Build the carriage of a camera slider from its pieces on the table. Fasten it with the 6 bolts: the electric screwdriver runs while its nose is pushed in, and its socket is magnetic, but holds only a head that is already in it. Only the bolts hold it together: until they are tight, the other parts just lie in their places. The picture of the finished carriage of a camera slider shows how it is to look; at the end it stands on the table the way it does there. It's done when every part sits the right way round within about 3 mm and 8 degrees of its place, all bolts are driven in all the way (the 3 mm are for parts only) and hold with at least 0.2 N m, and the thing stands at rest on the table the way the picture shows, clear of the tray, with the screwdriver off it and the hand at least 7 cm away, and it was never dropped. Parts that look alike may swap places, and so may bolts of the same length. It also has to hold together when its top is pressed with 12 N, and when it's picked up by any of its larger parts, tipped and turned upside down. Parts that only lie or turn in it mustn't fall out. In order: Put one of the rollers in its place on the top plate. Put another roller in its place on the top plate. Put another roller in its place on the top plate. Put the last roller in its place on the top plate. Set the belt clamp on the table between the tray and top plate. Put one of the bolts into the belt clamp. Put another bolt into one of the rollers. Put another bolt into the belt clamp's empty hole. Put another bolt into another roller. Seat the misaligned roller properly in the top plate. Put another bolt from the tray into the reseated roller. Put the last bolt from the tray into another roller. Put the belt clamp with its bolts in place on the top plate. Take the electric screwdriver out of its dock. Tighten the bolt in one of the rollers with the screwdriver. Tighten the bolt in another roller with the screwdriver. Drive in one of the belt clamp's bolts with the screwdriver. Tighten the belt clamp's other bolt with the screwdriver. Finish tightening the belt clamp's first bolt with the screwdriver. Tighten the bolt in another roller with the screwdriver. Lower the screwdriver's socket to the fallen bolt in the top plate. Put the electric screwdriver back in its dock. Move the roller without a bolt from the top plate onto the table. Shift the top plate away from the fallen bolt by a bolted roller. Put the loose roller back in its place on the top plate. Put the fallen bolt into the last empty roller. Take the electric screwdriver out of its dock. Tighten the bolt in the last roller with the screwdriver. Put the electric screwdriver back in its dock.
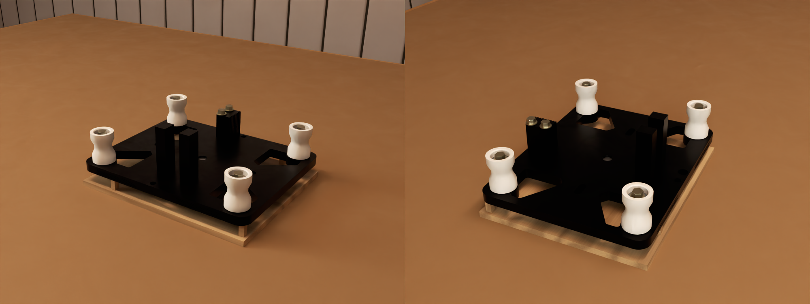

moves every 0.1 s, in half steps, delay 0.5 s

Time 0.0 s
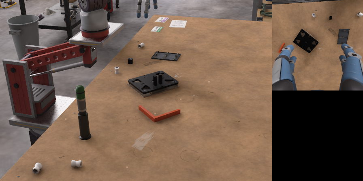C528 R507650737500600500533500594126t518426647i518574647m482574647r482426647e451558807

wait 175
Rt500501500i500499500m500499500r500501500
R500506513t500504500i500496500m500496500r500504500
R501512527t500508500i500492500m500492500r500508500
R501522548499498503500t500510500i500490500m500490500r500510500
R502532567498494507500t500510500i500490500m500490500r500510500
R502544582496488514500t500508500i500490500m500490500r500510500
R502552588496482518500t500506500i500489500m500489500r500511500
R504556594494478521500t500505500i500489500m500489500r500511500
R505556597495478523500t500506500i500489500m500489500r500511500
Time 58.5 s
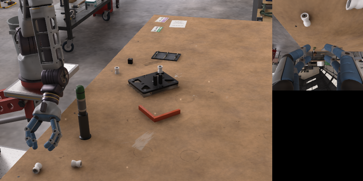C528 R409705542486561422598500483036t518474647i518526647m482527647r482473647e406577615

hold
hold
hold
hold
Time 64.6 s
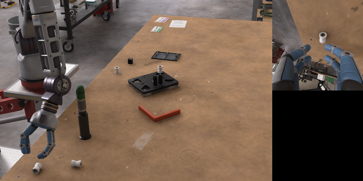C528 R404716547466578448594527481036t518474647i518526647m482527647r482473647e410579613

R502502499534506501500
R504504499538508500500
R501502497539510495500
R504502499537510492500
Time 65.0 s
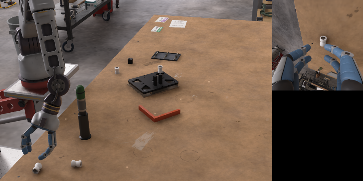C528 R404716547462586466593534483036t518474647i518526647m482527647r482473647e409580612

R501502497539512489500
R503502495537512485500
R501500496537510483500
R499500496534510482500
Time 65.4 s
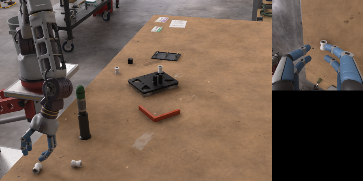C528 R405716548461592490592537487036t518474647i518526647m482527647r482473647e408584607

R498500494534512482500
R496500495534512482500
R496502495533510480500
R496504493533510480500
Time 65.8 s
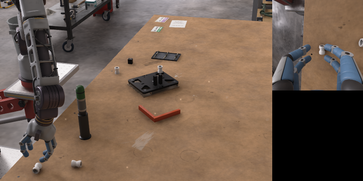C528 R405717548470594517594532489036t518474647i518526647m482527647r482473647e405590600

R496504493535508480500
R496504493535508480500
R496504493533508480500
R496506493533508480500
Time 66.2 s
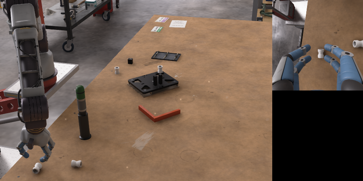C528 R405716548484590541597522488036t518474647i518526647m482527647r482473647e400599592

R496506493535506480500
R496508493535504480500
R497518497528502482500
R500528500518502490500
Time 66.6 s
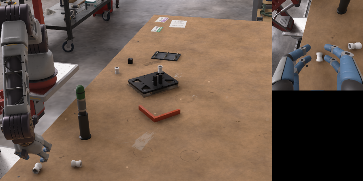C528 R405717547499578562598512486036t518474647i518526647m482527647r482473647e394612583

R501524502509500495500
hold
R500502500
hold
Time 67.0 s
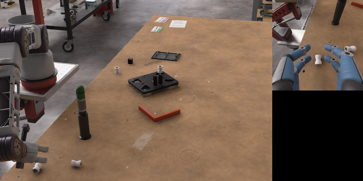C528 R404718546511561578599501485036t518474647i518526647m482527647r482473647e390629576

hold
hold
hold
hold
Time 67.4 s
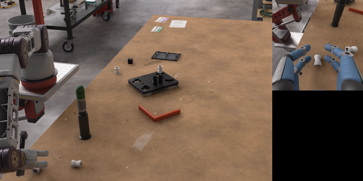C528 R404721546513558581599500485036t518474647i518526647m482527647r482473647e390634574

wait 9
R498508501
R498520501
R498528501
R501528502
R501522502
hold
hold
Rt500502500i500498500m500498500r500503500
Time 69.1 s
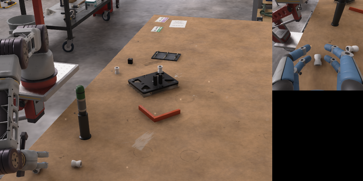C528 R404724546513558581599500485036t518474647i518526647m482527647r482473647e390636574

Rt500506500i500495500m500494500r500506500
Rt500509500i500491500m500491500r500509500
Rt500505500i500490500r500506500
Rt500506500i500495500m500494500r500506500
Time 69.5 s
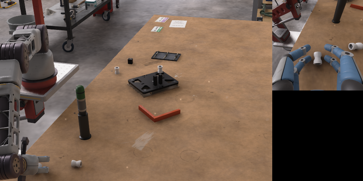C528 R404727547513558581599500485036t518474647i518526647m482527647r482473647e390638573

Rt500501499m500498499r500502499
Rt500505499i500495498m500493498r500507498
Rt500508497i500489496m500488496r500512496
Rt500511496i500485494m500484494r500516494
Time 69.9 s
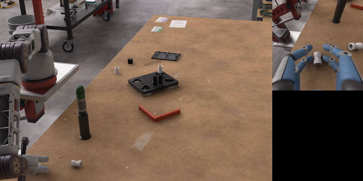C528 R404727547513558581599500485022t518481647i518519647m482520647r482480647e390638573

hold
Ri500494498m500486495
Rt500493504i500509505m500500501r500501501
hold
